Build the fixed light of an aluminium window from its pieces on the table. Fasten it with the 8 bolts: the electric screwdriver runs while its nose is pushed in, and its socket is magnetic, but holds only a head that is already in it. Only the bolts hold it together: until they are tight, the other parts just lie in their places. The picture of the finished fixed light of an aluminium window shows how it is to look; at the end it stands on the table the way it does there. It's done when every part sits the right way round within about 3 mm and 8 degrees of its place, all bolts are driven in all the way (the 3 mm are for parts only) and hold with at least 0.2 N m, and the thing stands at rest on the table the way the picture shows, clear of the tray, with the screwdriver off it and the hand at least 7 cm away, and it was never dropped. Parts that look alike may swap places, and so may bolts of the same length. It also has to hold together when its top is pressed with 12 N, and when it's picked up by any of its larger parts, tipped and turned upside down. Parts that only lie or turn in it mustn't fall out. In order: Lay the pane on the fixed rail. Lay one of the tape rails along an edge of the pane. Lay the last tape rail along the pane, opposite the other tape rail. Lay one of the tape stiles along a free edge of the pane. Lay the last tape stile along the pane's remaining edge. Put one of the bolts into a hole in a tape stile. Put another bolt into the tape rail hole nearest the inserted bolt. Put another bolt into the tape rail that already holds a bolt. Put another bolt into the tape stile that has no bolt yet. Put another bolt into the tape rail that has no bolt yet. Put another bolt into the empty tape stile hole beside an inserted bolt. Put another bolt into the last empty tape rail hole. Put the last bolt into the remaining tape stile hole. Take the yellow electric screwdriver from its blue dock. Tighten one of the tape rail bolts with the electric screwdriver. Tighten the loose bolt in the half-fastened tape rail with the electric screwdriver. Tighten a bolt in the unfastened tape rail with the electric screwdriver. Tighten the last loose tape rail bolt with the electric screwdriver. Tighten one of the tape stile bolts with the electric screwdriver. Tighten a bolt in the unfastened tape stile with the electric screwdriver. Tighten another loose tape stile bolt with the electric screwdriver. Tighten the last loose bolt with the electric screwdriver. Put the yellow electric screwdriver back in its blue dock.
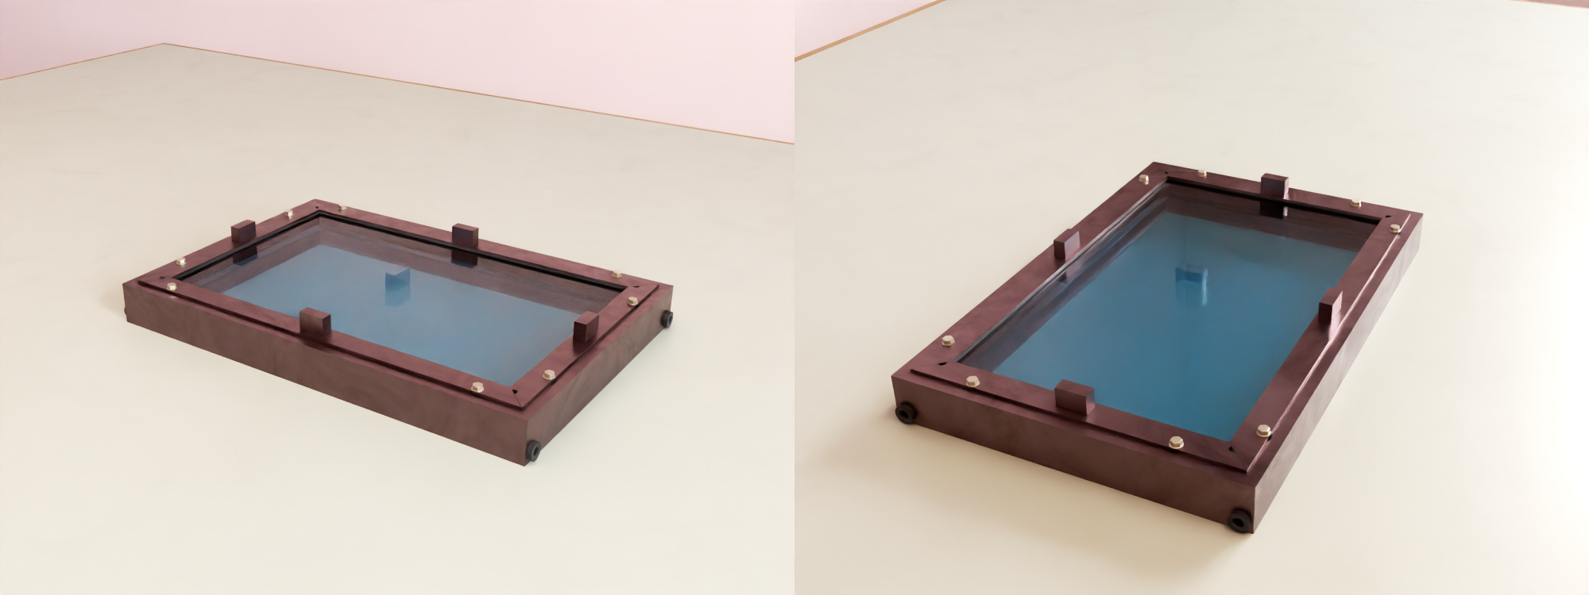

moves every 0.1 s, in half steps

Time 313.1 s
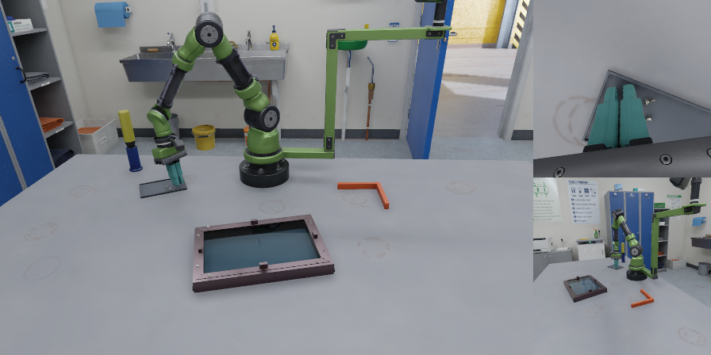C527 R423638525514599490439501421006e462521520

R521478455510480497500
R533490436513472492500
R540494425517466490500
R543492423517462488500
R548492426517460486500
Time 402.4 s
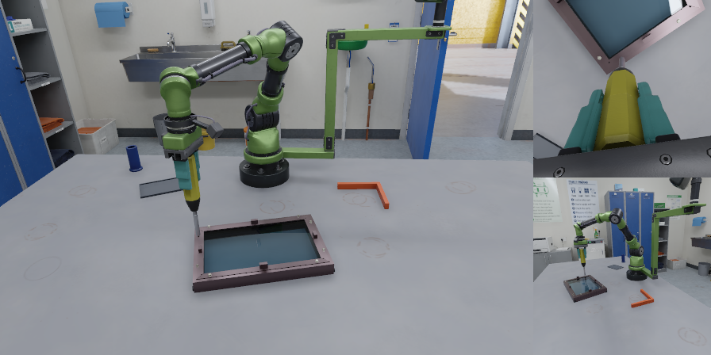C527 R453599446500600500474500403034e510528497

hold
hold
hold
hold
hold
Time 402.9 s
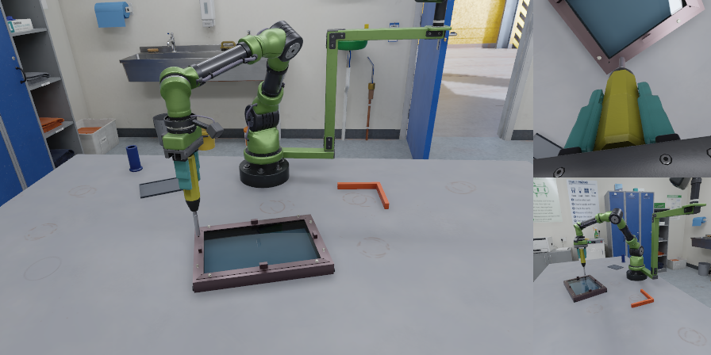C527 R453599446500600500474500403034e510528497

hold
hold
R500498500
R500500500
R500502500
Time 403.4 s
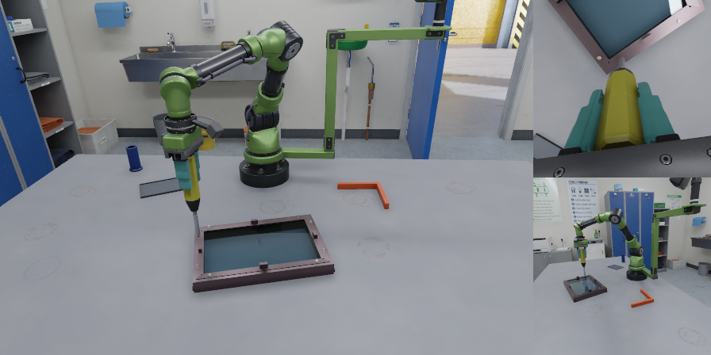C527 R453599446500600500474500403034e510529497

R500504500
R500504502e506504495
R500506502
R500508502
R500508500500500500500
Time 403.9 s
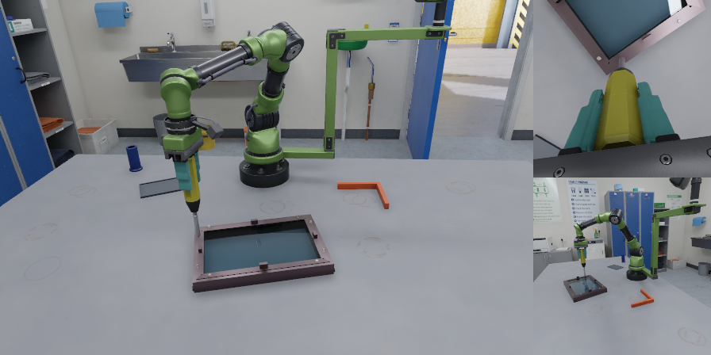C527 R453600446500600499474499403034e511529497

hold
hold
hold
hold
hold
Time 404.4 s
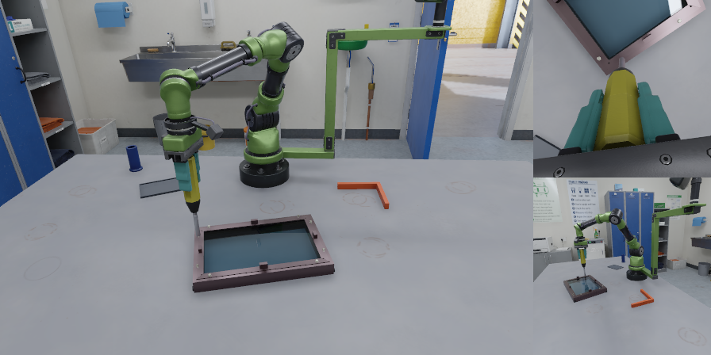C527 R453600446500600499474499403034e511529497

hold
R500506500
hold
hold
R502506500
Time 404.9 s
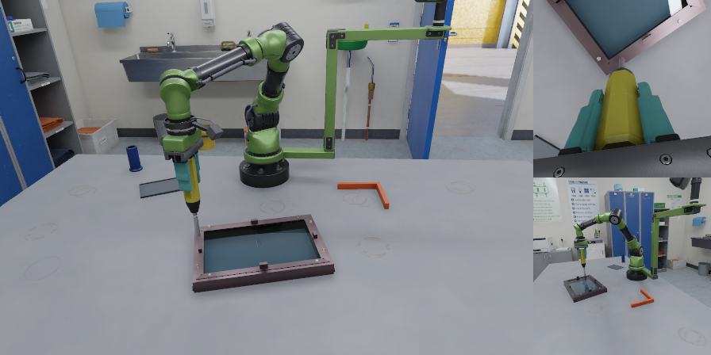C527 R453600446500600499474499403034e511529496

hold
R500506502
hold
R500506500
hold
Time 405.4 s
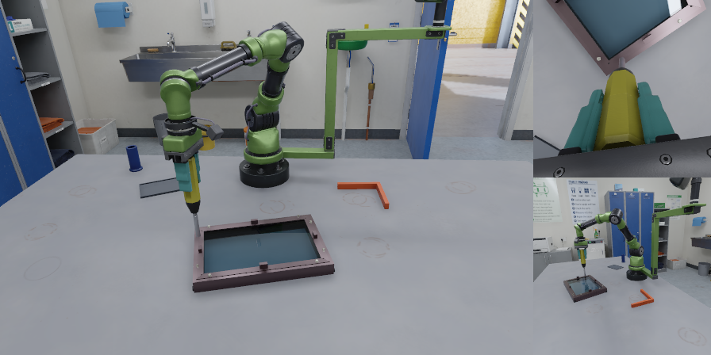C527 R453600446500600499474499403034e511529497

R502506500
hold
R500506500
hold
hold
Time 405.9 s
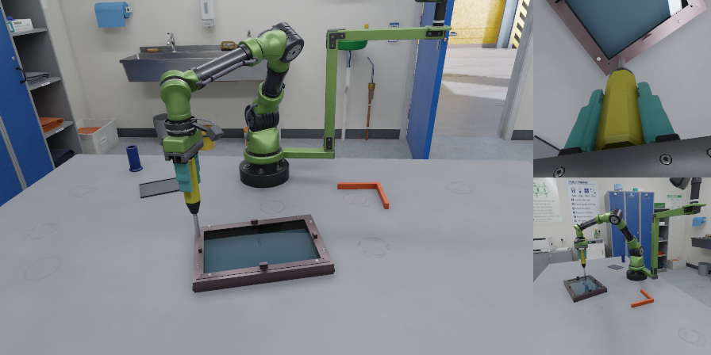C527 R453601446500600499474499403034e511529496

hold
hold
hold
hold
hold
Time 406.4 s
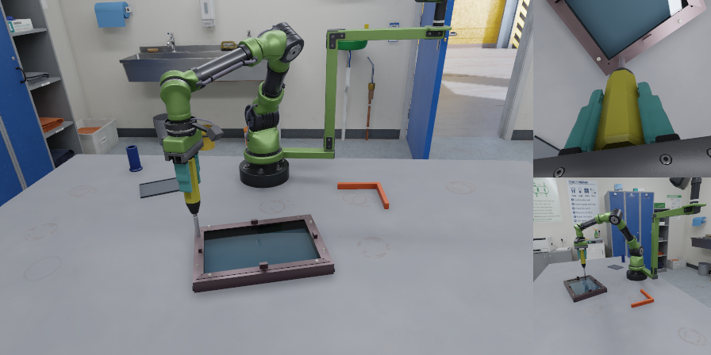C527 R453601446500600499474499403034e511529496

hold
hold
hold
hold
hold
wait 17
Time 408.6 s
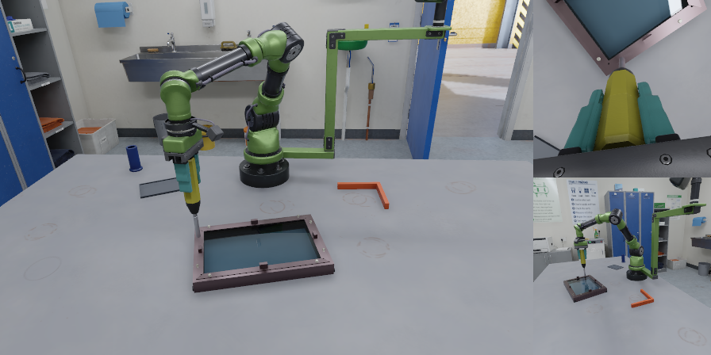C527 R453601446500600499474499403034e511529496

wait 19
R500500500
R500492500
R500478498
R501460490
R503458471
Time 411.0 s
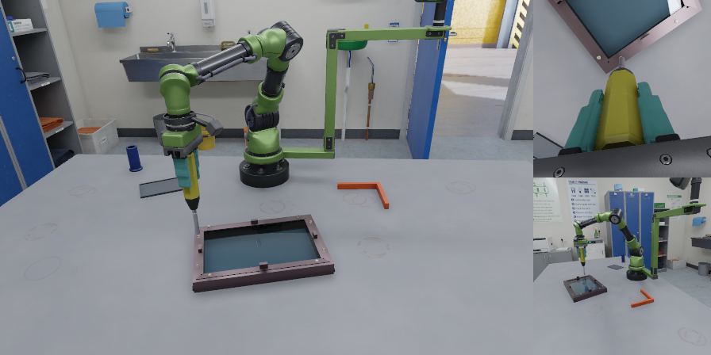C527 R453596445500600499474499403034e510528497

R504474447
R505488425
R506494411
R506500413
R508504427
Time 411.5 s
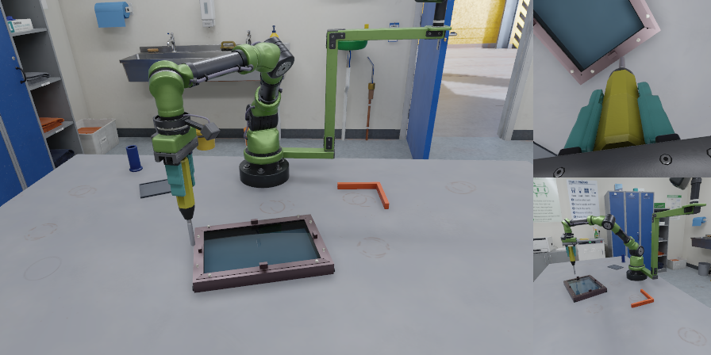C527 R454593425500600500474500403034e503538485

R508508447
R505512471
R501510490
hold
R500498500
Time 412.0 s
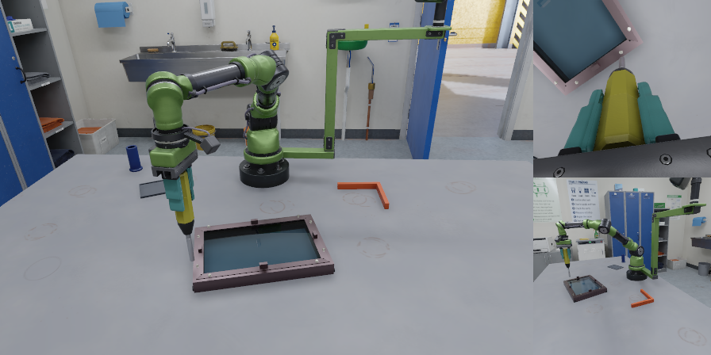C527 R455596418500600500474500403034e501543481

hold
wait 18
R502498500
R504498500
R510502497
R514506496
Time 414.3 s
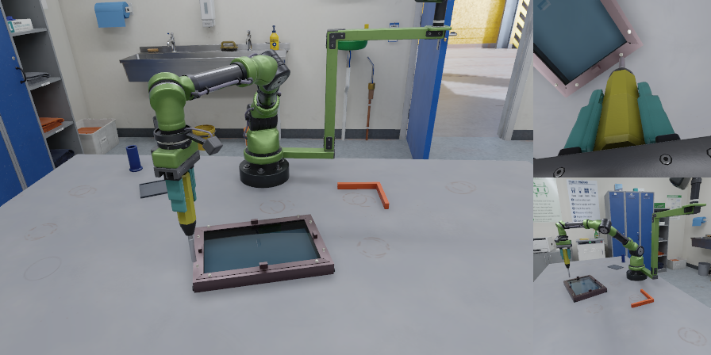C527 R457596417500600499474499403034e501543481

R512506499
R504502500
R500502500
R500502500
R500504500
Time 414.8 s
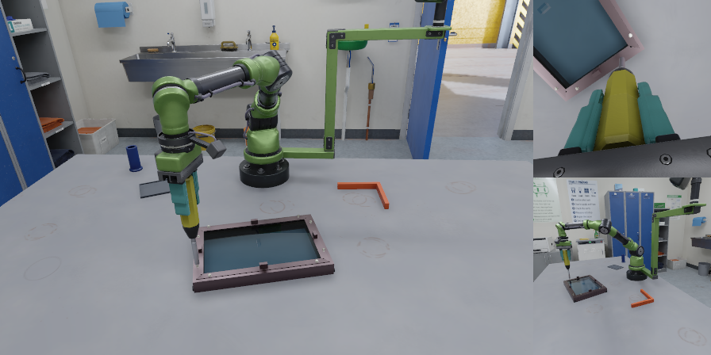C527 R458598417500600499474499403034e503543481

R500504500
Re506508495
hold
R500498498
R500498498
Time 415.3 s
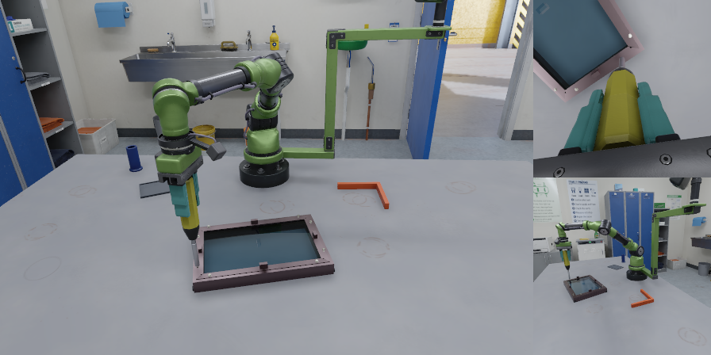C527 R458599417500600499474499403034e503544480

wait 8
R500500500
hold
R500502500
R500506500
R500508500
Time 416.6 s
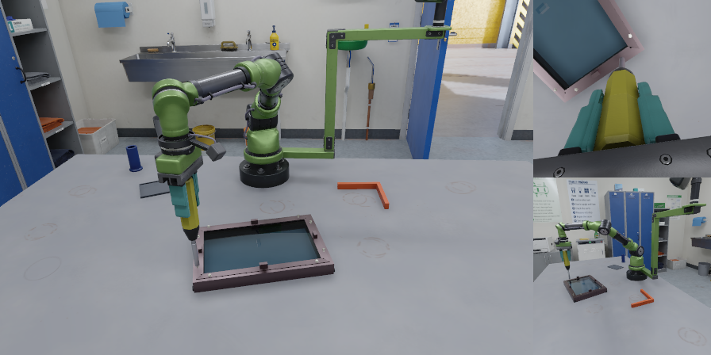C527 R458599417500600499474499403034e503544480

R500510498
R500510498
R500508500
R500508500
hold
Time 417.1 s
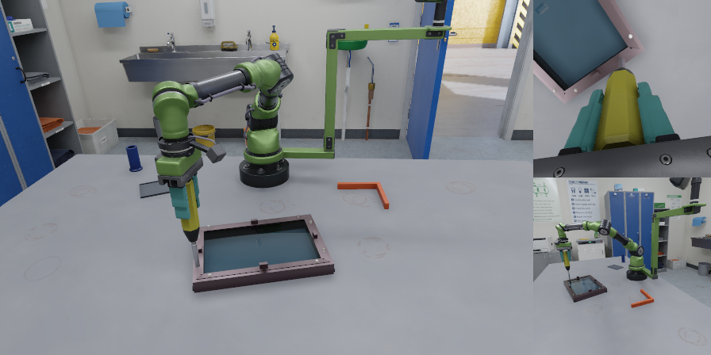C527 R458600417500600500474500403034e503544480

hold
hold
hold
R500506500
hold
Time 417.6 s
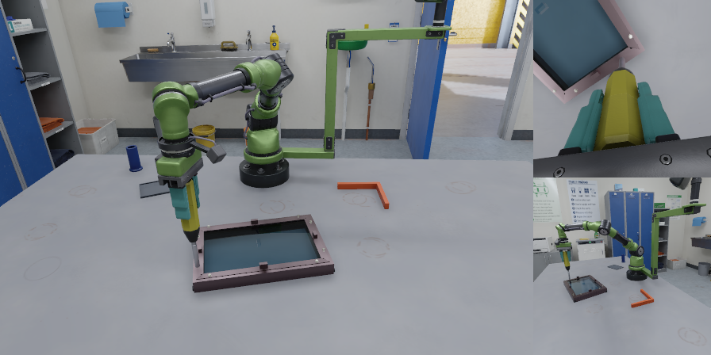C527 R458600417500600500474500403034e503544480

R500506500
hold
R500508500
hold
hold
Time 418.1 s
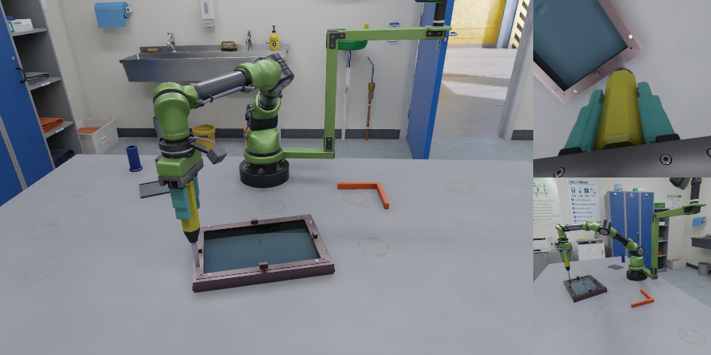C527 R458600417500600499474500403034e504544480

hold
hold
R500506502
hold
hold
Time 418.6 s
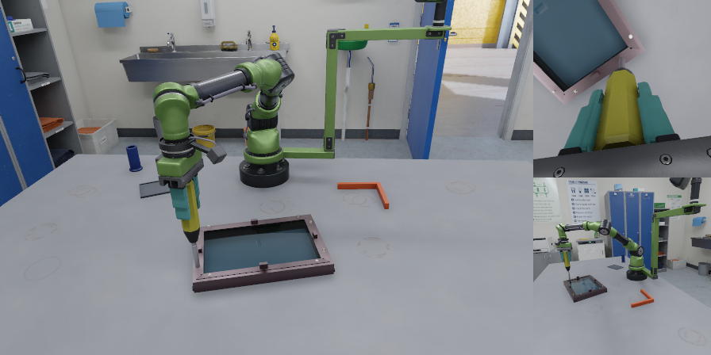C527 R458600417500600499474499403034e504544480

R502506500
hold
hold
R500506500
hold
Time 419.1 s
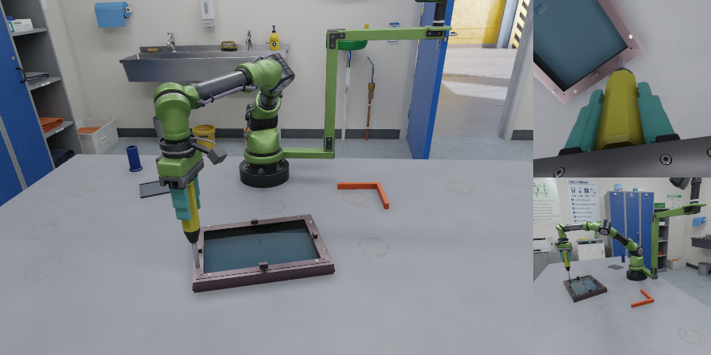C527 R458601417500600499474499403034e504544480

hold
hold
hold
hold
hold
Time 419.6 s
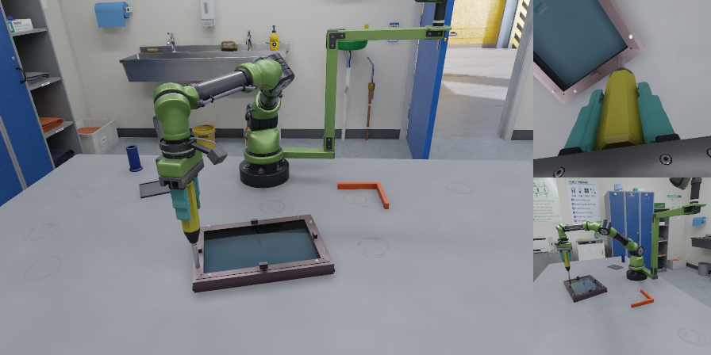C527 R458601417500600499475499403034e504544480

hold
hold
hold
hold
hold
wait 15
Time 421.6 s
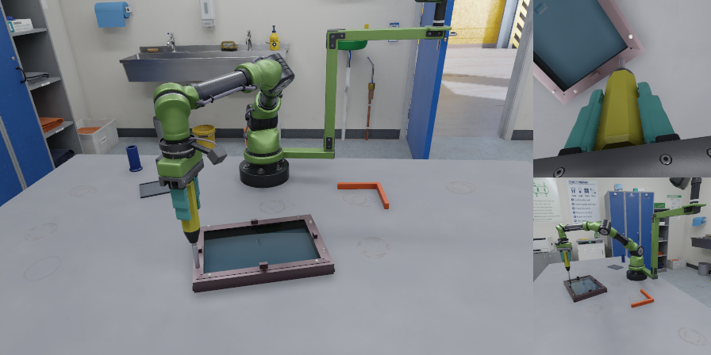C527 R458601417500600499474499403034e504544480

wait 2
R502502500
R502494500
R506480499
R510462501
R525456503
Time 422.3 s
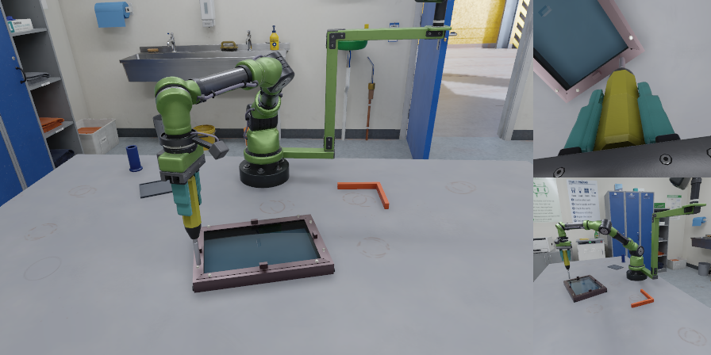C527 R459598417500600499474499403034e504543481

R543472507
R568488510
R584496514
R591496518
R595494519
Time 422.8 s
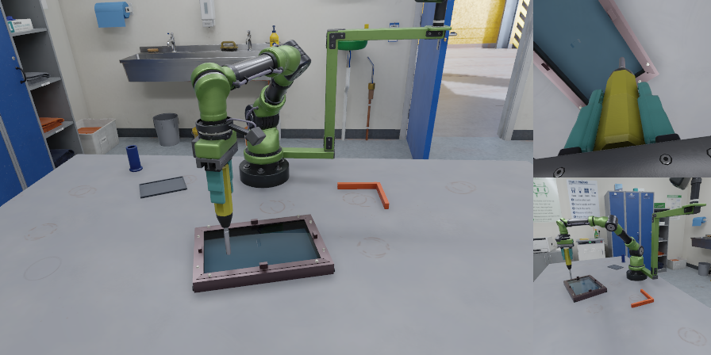C527 R478593420500600499474499403034e516538489

R597492521e557492538
R597494521
R599496519
R599494517
R599494517
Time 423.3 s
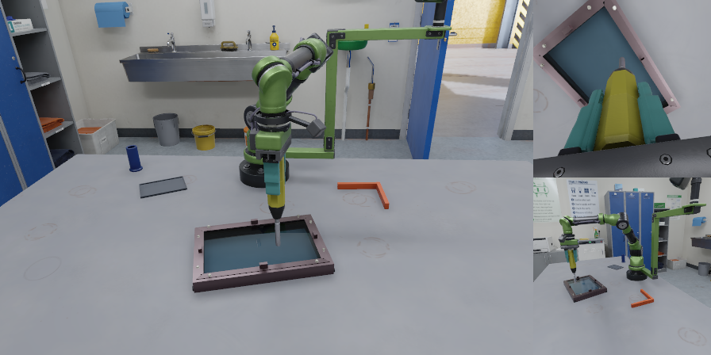C527 R506592425500600499474499403034e530536500

R597496517e524492533
R584500516e508484531
R566504515e501484522
R544510511e500490514
R523514505
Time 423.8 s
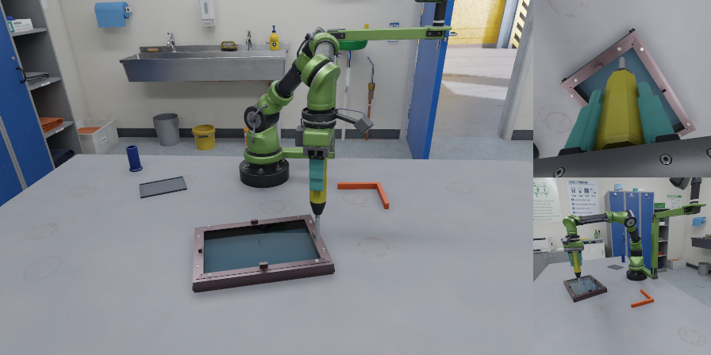C527 R526593429500600499474499403034e534534507

R508510501e496496500
hold
R498498498
hold
R500498500
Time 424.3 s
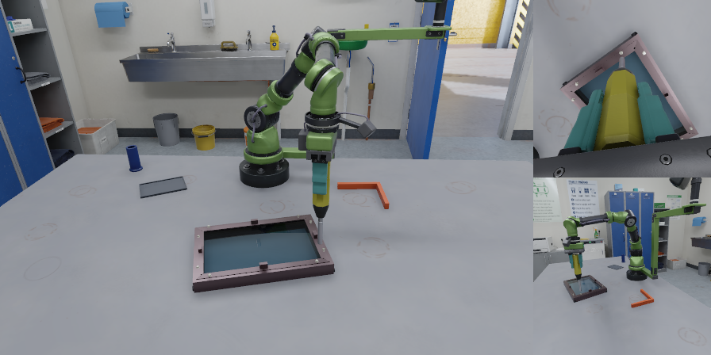C527 R527595429500600499474499403034e533533507

hold
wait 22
R504500500
R506502499e494496499
R510504499
R510504499e492496499
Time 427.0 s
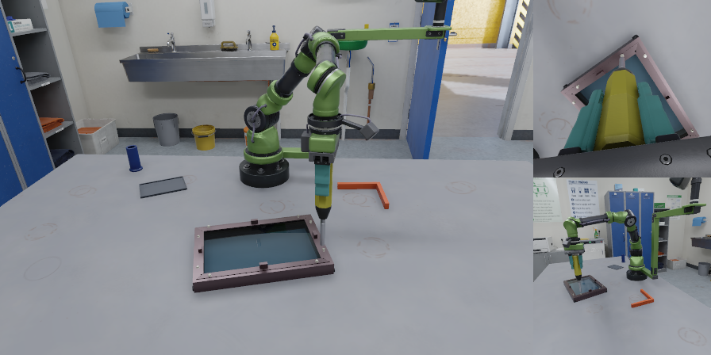C527 R529596429500600499474500403034e533533507

R508504499
R502502498e490494499
R500504500
R500502500e490494499
R502504500
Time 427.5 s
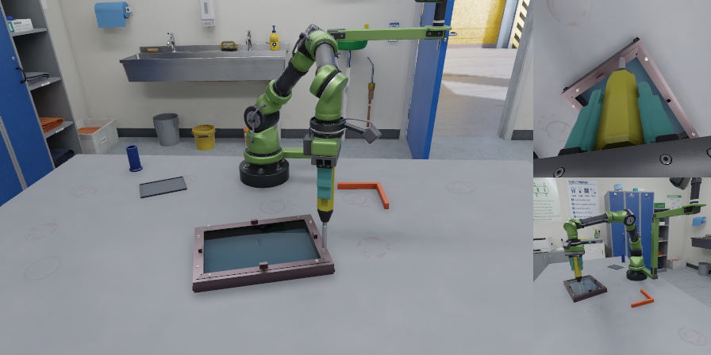C527 R529598429500600499474499403034e531532506

R500504500e490494499
hold
R500500500e490494497
R500500498
R500500496e489498495
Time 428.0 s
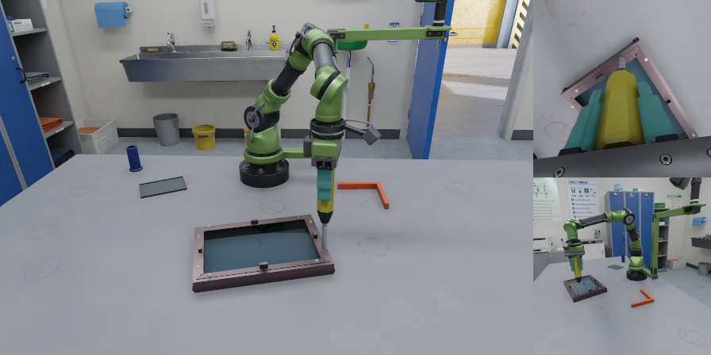C527 R529599429500600500474500403034e528531506

hold
R500500498e490496497
hold
R500500500e490494499
hold
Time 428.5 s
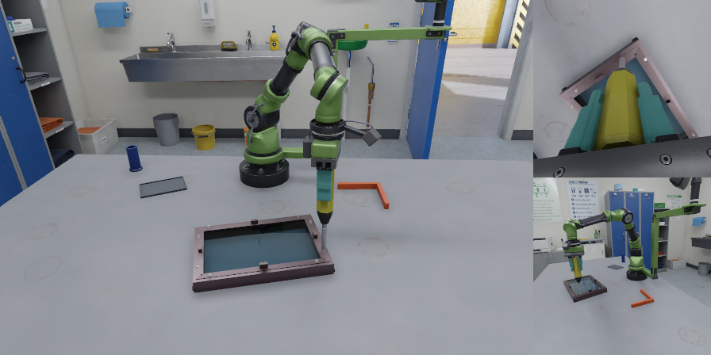C527 R529599428500600500474500403034e526530505

Re490494501
hold
hold
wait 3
R500500500
hold
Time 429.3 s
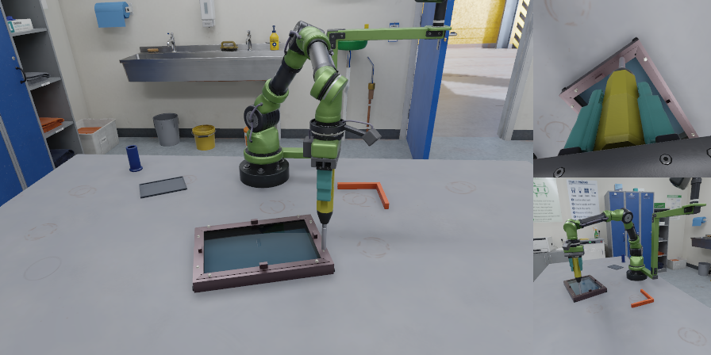C527 R529599428500600500474500403034e525529505

hold
R500502500
hold
R500504500
R500506500
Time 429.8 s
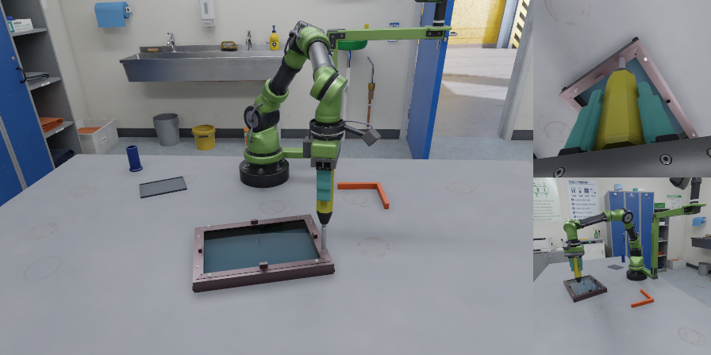C527 R529599428500600500474500403034e525529505

R500508500
R502508500
hold
R500506500
R500506500
